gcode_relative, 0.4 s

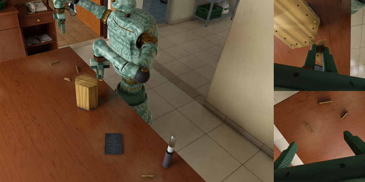R 426 -330 342, 0 0 -100, 18 98 0, 110. L 421 206 247, -1 0 -100, -91 41 1, 16. Base. Camera 1046 1285 1133, -51 -59 -62, -80 60 9

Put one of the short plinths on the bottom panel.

T2 G91 G1 X12.7 Y-27.7 Z-19.2 A-0.1 B0.3 C-3.6 S9.2
